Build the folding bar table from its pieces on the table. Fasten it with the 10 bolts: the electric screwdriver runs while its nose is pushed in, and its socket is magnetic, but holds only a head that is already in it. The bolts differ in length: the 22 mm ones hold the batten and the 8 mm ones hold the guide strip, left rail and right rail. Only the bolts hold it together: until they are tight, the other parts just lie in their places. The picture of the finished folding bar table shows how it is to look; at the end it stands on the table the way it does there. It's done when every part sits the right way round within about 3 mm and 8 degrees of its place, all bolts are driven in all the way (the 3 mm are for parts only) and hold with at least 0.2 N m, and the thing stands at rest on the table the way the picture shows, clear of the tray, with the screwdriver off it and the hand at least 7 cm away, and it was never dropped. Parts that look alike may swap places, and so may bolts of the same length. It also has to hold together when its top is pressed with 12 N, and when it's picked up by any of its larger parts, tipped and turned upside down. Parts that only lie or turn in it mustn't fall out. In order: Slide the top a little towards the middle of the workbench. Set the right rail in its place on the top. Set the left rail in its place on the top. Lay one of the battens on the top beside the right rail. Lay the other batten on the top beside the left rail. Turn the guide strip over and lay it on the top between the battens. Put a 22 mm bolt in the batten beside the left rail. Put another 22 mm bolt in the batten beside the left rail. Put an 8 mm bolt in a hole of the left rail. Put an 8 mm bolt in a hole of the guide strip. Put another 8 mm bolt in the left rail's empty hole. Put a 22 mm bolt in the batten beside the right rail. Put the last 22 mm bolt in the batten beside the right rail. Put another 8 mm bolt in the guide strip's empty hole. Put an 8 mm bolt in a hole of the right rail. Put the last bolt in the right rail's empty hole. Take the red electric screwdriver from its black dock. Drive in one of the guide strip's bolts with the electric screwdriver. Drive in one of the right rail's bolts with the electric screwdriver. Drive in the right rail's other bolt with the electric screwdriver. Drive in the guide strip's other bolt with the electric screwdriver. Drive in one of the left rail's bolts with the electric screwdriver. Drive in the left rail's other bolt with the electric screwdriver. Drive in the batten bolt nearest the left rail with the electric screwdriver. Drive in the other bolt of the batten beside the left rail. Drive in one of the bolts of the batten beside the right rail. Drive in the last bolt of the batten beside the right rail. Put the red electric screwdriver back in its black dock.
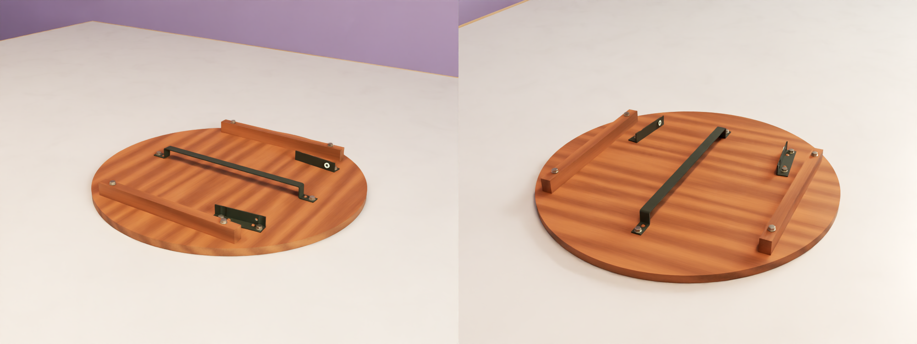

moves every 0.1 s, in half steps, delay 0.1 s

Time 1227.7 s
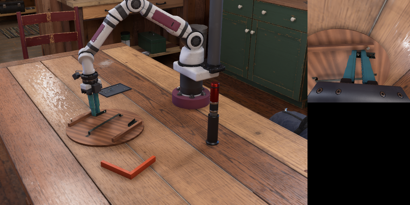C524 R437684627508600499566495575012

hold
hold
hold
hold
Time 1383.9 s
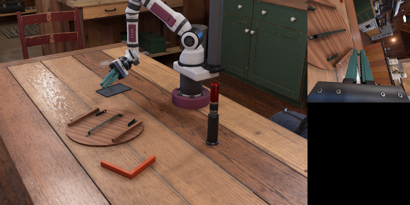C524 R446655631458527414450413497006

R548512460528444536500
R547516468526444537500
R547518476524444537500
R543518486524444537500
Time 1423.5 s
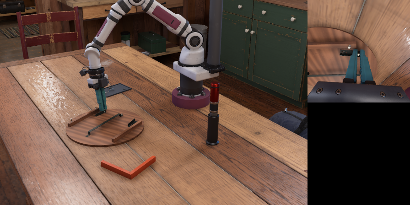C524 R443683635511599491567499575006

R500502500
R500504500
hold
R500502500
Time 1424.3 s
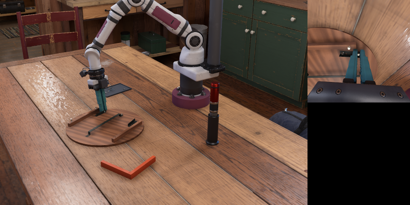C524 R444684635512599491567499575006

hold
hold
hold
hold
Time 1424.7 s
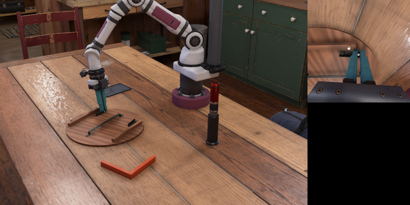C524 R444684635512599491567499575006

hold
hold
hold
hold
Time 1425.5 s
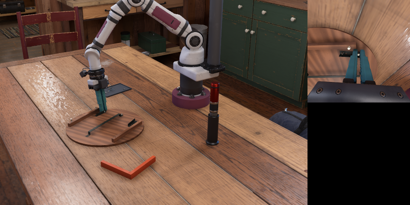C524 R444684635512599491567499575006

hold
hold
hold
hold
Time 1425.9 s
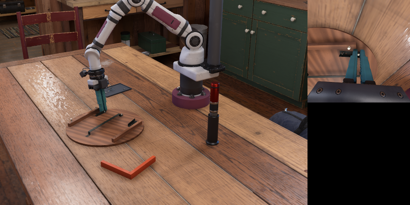C524 R444684635512599491567499575006

hold
hold
hold
hold
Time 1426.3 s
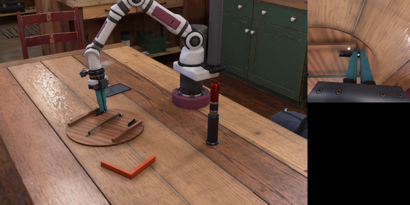C524 R444684635512599491567499575006

hold
hold
hold
hold
hold
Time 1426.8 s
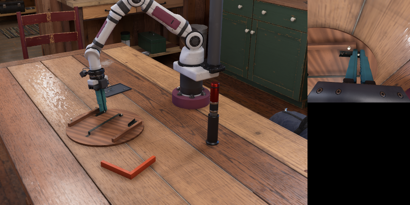C524 R444684635512599491567499575006

hold
hold
hold
hold
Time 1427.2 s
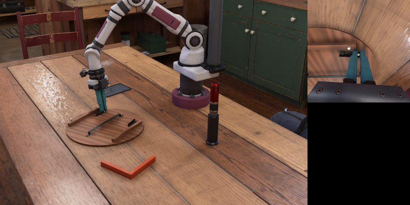C524 R444684635512599491567499575006

hold
hold
hold
R498502500500500500509
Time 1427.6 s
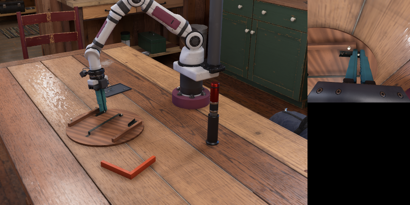C524 R444684635512599491567499575006

hold
R500502500500500502509
hold
R500500500500500500514
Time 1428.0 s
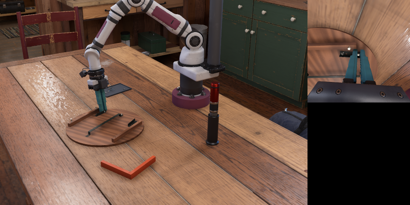C524 R443685635511599490567500575007

R500500500500500498505
R500502500500500498497
hold
hold
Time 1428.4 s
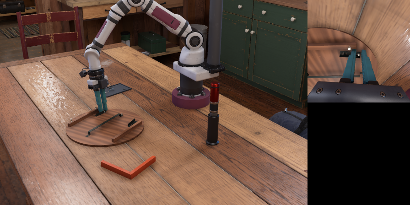C524 R443685635512599490567499575012

R500500500500500500497
hold
hold
R500500500500500500497
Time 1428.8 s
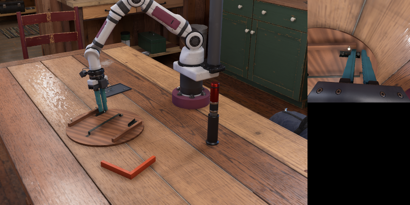C524 R443685635512599490567499575014

hold
hold
hold
hold
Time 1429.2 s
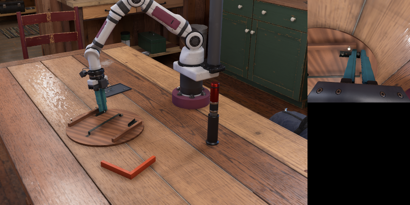C524 R443685635512599490567499575011

hold
R500500500500500500504
hold
hold
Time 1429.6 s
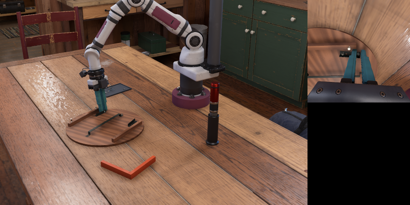C524 R443685635512599490567499575011

R500500500500500500497
hold
hold
hold
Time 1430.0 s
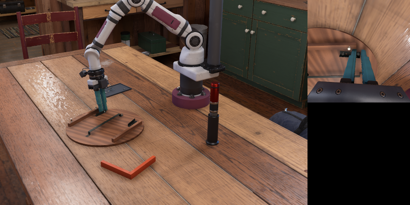C524 R443685635512599490567499575012

hold
hold
hold
hold
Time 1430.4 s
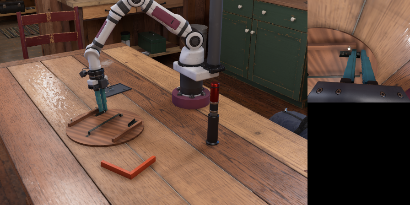C524 R443685635512599490567499575012

hold
hold
hold
hold
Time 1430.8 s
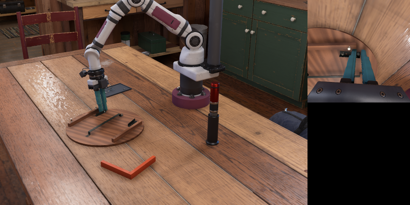C524 R443685635512599490567499575012

hold
hold
hold
hold
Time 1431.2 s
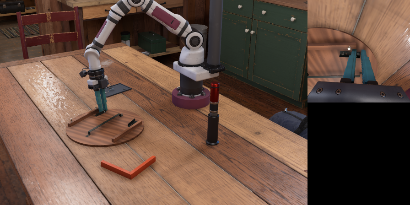C524 R443685635512599490567499575012

hold
hold
hold
hold
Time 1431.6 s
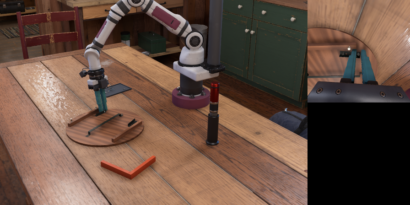C524 R443685635512599490567499575012

hold
hold
hold
hold
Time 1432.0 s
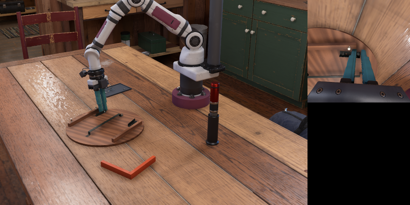C524 R443685635512599490567499575012

hold
hold
hold
hold
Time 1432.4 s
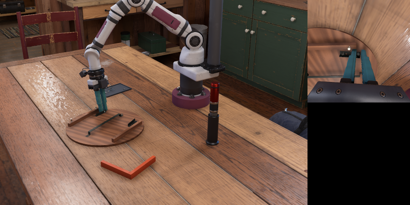C524 R443685635512599490567499575012

hold
hold
hold
hold
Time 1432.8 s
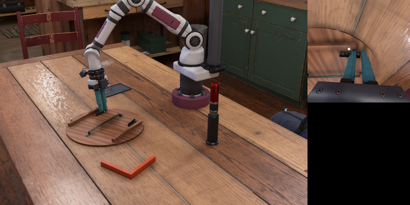C524 R443685635512599490567499575012

hold
hold
hold
hold
hold
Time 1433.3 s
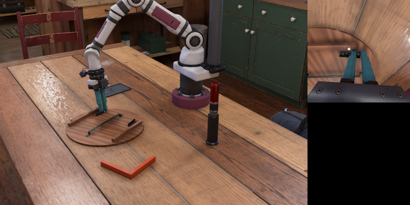C524 R443685635512599490567499575012

hold
hold
hold
hold
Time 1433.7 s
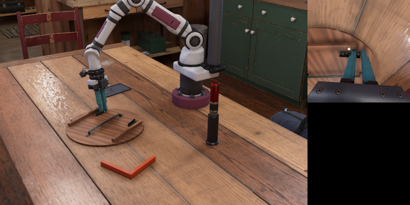C524 R443685635512599490567499575012

hold
hold
hold
hold
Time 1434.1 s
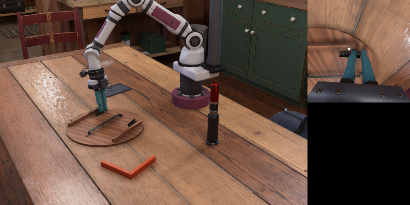C524 R443685635512599490567499575012

hold
hold
hold
hold
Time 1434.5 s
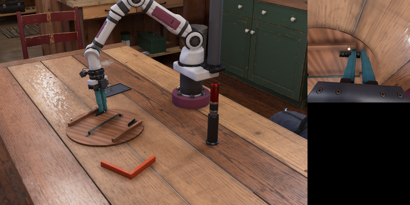C524 R443685635512599490567499575012

hold
hold
hold
hold
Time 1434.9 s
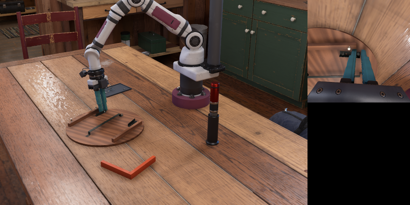C524 R443685635512599490567499575012

hold
hold
hold
hold
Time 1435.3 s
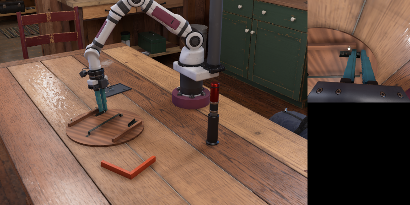C524 R443685635512599490567499575012

hold
hold
hold
hold
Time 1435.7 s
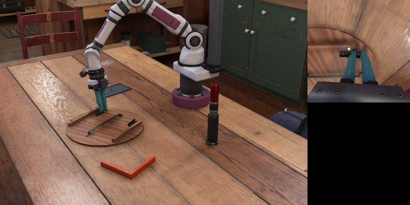C524 R443685635512599490567499575012

hold
hold
hold
hold
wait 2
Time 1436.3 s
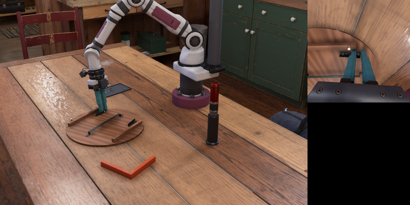C524 R443685635512599490567499575012

hold
hold
hold
hold
hold
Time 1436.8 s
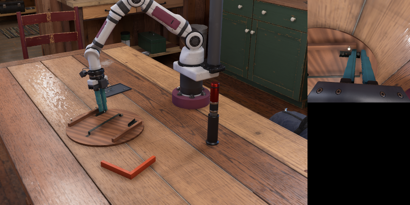C524 R443685635512599490567499575012

hold
hold
hold
hold
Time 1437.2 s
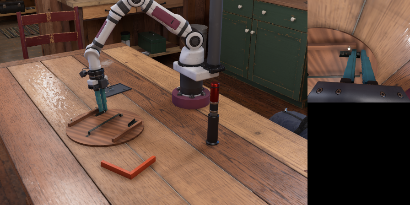C524 R443685635512599490567499575012

hold
hold
hold
hold
hold
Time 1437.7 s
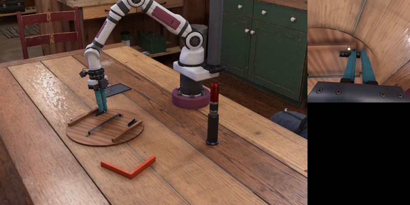C524 R443685635512599490567499575012

hold
hold
hold
hold
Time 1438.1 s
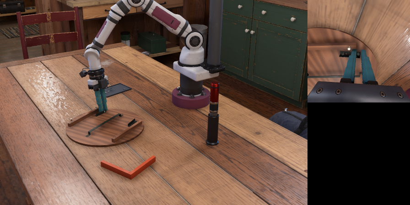C524 R443685635512599490567499575012

hold
hold
hold
hold
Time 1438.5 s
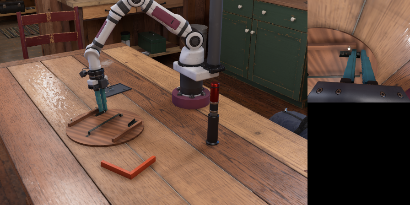C524 R443685635512599490567499575012

hold
hold
hold
hold
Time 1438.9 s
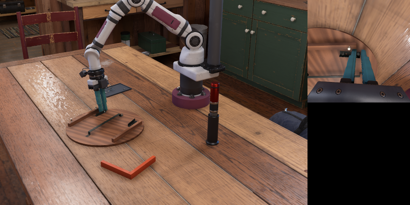C524 R443685635512599490567499575012

hold
hold
hold
hold
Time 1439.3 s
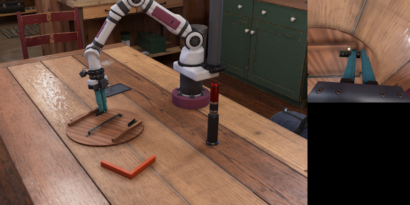C524 R443685635512599490567499575012

hold
hold
hold
hold
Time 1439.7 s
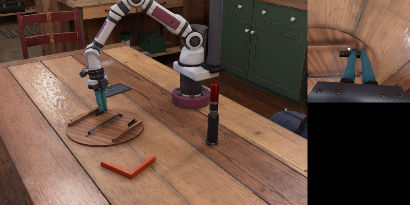C524 R443685635512599490567499575012

hold
hold
hold
hold
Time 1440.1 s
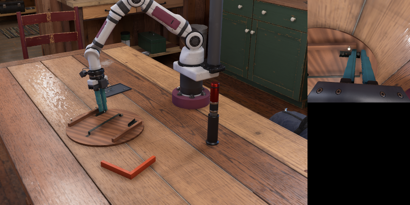C524 R443685635512599490567499575012

hold
hold
hold
hold
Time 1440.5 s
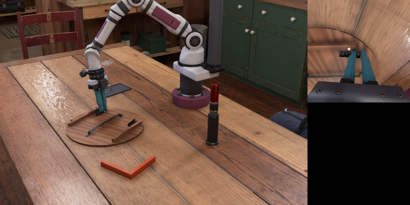C524 R443685635512599490567499575012

hold
hold
R500484502
R499462506502502500527
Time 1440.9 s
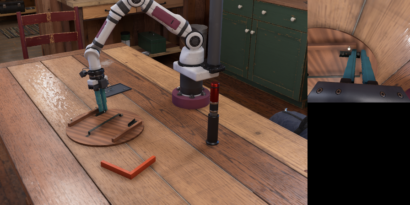C524 R443684635512599490567499575012

R495458530504514501500
R489466561504528503500
R487482583506538503500
R489496594508542501500
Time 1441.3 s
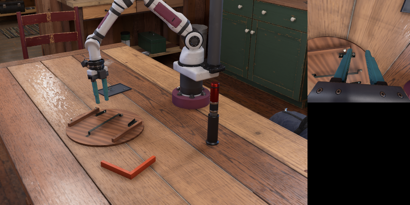C524 R442676644508599491577499564039

R494502599508544501500
R498500599508544501500
R502502600508544501500
R506504603509546504500
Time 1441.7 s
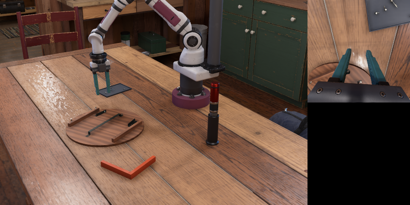C524 R441676665505600493594498535039

R512502602509546504500
R518502601508544501500
R522508593508542501500
R520518581508536501500
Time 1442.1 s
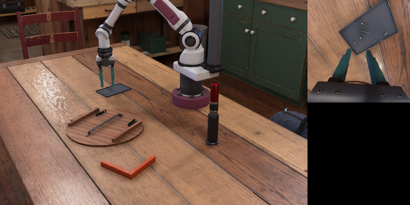C524 R444677687501600496600499502039

R515528553506524501500
R508534524504512499500
R503526507
hold
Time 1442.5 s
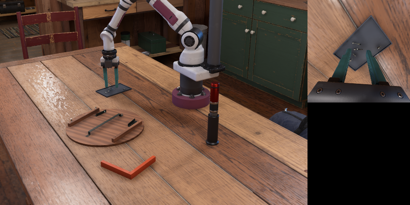C524 R447683697501600499599499486039

hold
hold
hold
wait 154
R500502500500500500494
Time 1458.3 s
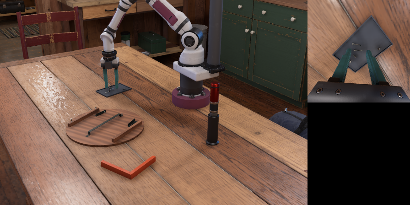C524 R447683697501600500599499486039

R500508502500496500500
R498512502500494500500
R498514502
R500514500
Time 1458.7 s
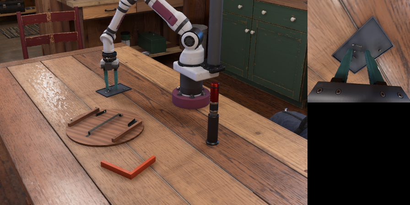C524 R446685697501600500599499489033

hold
hold
R500502500500500500467
hold
hold
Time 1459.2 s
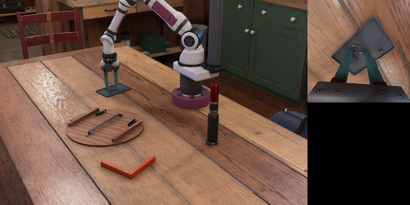C524 R446686697500600500599500489033

hold
hold
hold
hold
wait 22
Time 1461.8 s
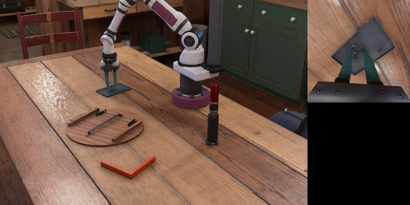C524 R446686697500600500599500489024

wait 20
R500500498
R500484498
R497464493500502500500
R487456469500516500500
R479460439500530500500
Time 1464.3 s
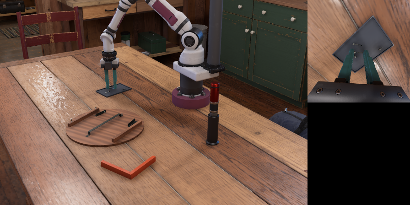C524 R446682696500600500599500488024

R475476416498538500500
R475492402498544500500
R480500399498546502500
R484502397498546502500
